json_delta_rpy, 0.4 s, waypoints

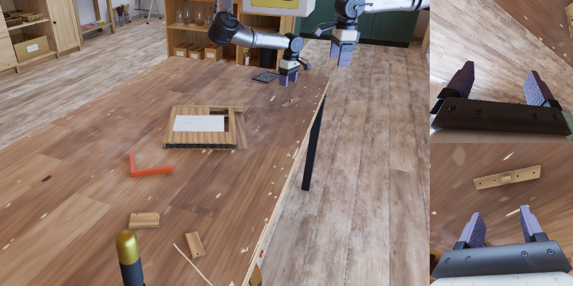R 141 107 90, 0 0 -100, 93 -37 0, 60. L 387 320 289, 0 0 -100, -93 -38 0, 85. Base. Camera 1644 376 650, -79 -33 -51, -39 92 0

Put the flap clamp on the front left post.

{"right": {"position": {"x": 3.0, "y": -1.0, "z": 0.3}, "rotation": {"roll": -0.1, "pitch": -0.1, "yaw": 0.0}}, "left": {"position": {"x": 2.6, "y": -0.7, "z": 0.7}, "rotation": {"roll": -0.1, "pitch": -0.1, "yaw": 0.0}}, "base": {"forward": 2.9, "left": 0.0, "turn_left": 0.0}}
